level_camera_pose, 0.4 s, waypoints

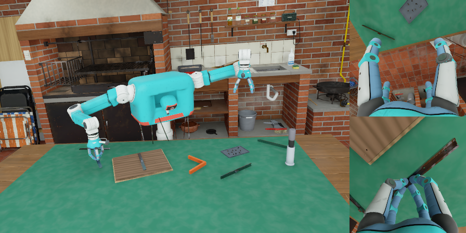R -509 714 1393, -1 100 0, -90 -1 -43, 4, tips 0 -8 123, 14 0 123, 0 9 123, -13 0 123. L 405 430 1637, -1 100 0, -89 0 -45, 126, tips 0 73 123, 73 0 123, 0 -73 123, -73 0 123. Base. Camera 1543, -2 33 94, 100 7 0
R373678598499600500410499457004t500500500i500500500m500500500r500500500 L601607659499600500411500455126t500500500i500500500m500500500r500500500 B500500500

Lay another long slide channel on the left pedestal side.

R408679598500600500405500469000t500504498i491500495m499493497r509500496
